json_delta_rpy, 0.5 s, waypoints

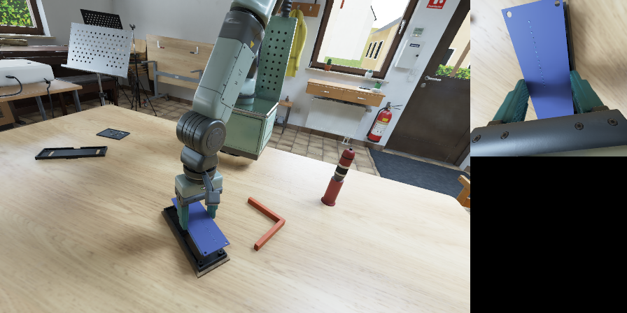R 462 72 65, 0 0 -100, 82 -58 0, 63. Camera 804 249 458, -84 -25 -49, -35 93 12

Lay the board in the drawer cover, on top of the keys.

{"arm": {"position": {"x": 2.1, "y": -13.1, "z": -18.1}, "rotation": {"roll": -0.2, "pitch": 0.0, "yaw": 2.2}, "grip": 0.61}}
